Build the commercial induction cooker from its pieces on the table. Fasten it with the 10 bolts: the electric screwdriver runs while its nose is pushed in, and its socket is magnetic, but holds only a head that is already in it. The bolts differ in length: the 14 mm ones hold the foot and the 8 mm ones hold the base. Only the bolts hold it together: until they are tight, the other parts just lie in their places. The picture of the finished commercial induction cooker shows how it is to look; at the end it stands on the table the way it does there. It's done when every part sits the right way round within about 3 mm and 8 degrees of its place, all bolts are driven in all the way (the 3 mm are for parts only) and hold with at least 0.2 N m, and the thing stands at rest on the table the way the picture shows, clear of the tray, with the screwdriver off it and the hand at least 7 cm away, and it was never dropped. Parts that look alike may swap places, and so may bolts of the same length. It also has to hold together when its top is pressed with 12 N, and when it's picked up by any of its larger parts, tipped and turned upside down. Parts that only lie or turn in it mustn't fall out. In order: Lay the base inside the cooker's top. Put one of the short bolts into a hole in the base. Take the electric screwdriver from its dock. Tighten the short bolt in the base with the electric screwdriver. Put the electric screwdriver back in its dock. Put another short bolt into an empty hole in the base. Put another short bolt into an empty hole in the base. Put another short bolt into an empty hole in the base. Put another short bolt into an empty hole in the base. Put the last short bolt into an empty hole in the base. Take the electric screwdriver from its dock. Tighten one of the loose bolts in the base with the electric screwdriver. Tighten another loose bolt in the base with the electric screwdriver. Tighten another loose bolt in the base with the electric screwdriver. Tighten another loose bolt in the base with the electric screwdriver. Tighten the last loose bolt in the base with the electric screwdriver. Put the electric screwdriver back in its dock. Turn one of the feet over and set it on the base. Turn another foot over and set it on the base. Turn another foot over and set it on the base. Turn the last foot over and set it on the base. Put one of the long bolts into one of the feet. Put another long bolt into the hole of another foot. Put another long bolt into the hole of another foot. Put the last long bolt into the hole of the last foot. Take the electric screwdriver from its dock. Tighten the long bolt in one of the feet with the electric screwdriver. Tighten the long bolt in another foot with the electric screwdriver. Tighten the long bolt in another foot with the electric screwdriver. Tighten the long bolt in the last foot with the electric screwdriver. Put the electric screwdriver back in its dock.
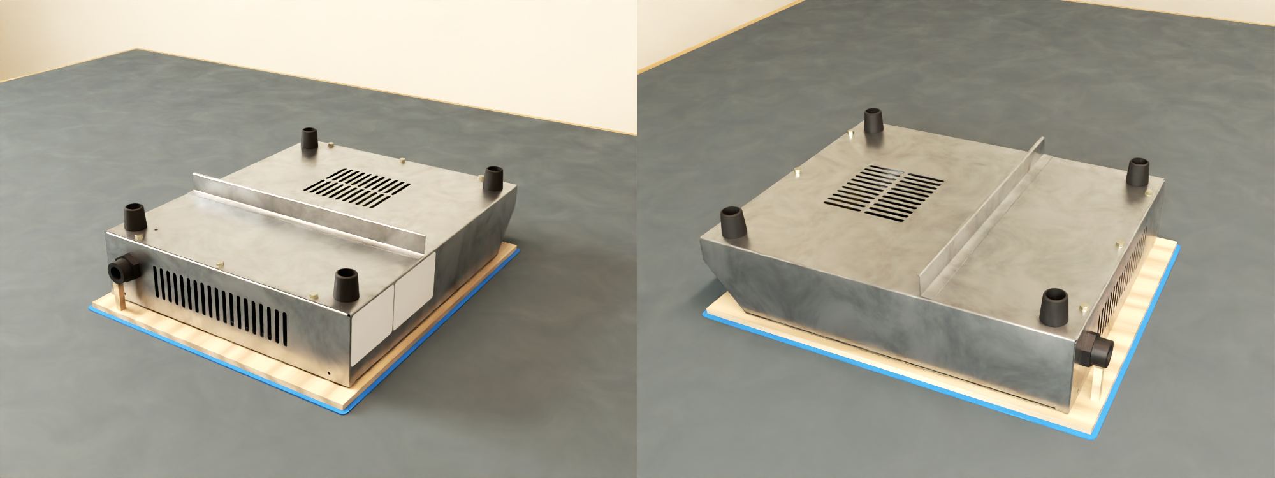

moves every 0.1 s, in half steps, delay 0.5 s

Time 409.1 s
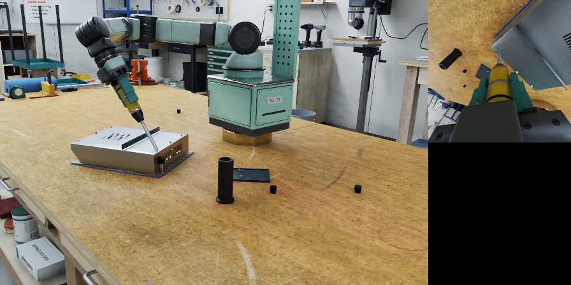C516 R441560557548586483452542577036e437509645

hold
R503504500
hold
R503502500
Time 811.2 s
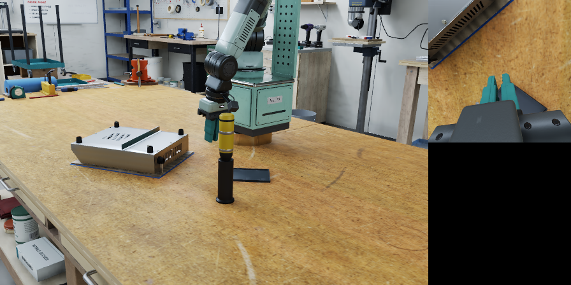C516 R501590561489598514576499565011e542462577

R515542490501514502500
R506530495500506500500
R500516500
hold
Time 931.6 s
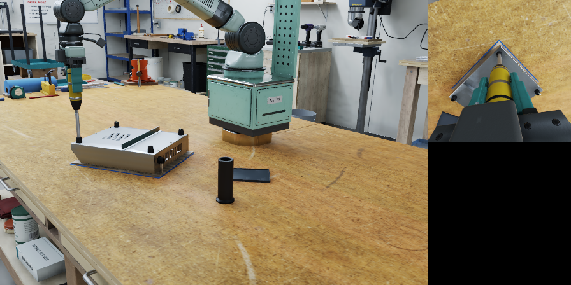C516 R396554569499600499442500581036e459468614

hold
hold
R500508500
hold
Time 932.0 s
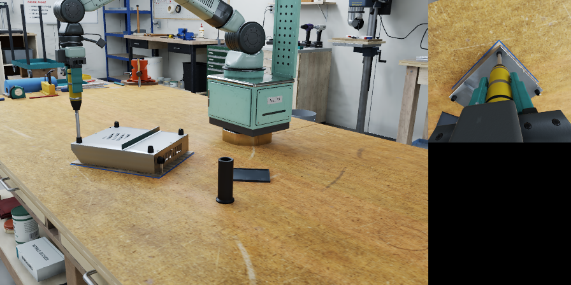C516 R396554569500600499442500581036e459468614

R498508501
hold
R500508500
hold
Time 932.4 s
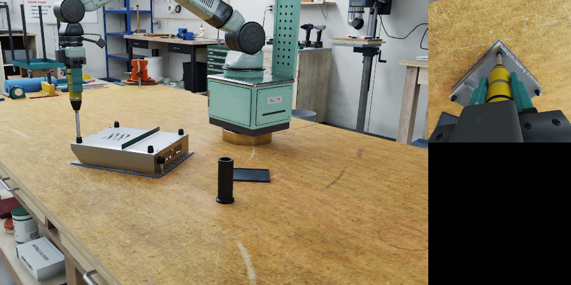C516 R396554569500600499442500581036e459468614

hold
hold
R498508501
hold
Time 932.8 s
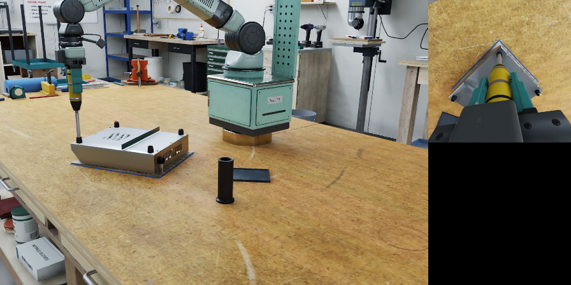C516 R396554569500600499442500581036e459468614

hold
R500508500
hold
hold
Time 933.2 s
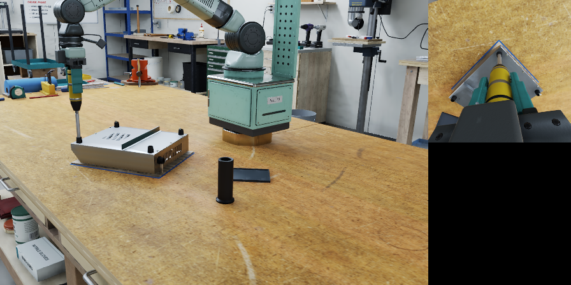C516 R396554569499600499442500581036e459468614

hold
hold
R500508500
hold
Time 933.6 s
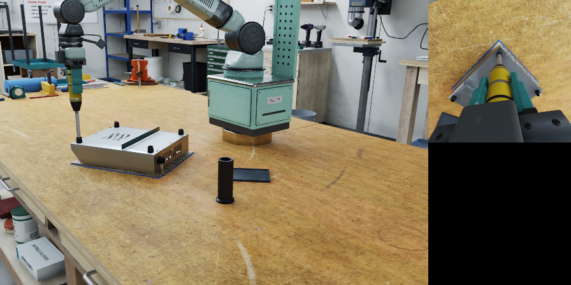C516 R396555569500600499442500581036e459468614

hold
hold
hold
hold
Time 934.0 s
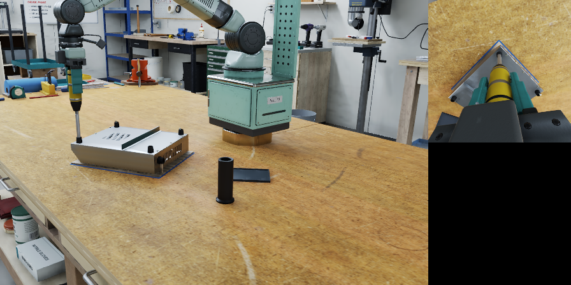C516 R396555569500600499442500581036e459468614

hold
hold
R500508500
hold
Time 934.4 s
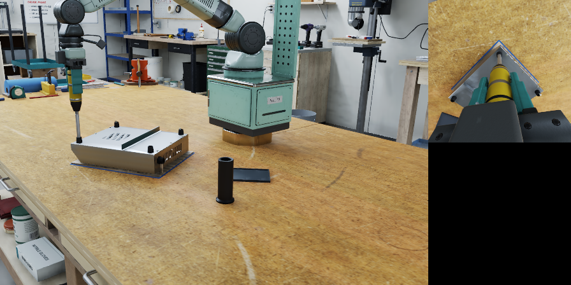C516 R396555569500600499442500581036e459468614

hold
R500508500
hold
R500508500
